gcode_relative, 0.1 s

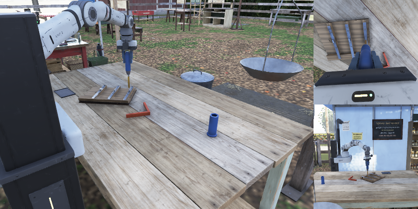R 460 -630 236, 1 1 -100, -70 -72 -1, 32. Base. Camera -689 23 578, 72 -54 -44, -61 -80 0

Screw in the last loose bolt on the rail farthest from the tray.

G91 G1 X-1.3 Y1.0 Z-2.7 A0.0 B0.0 C0.0 S0.0
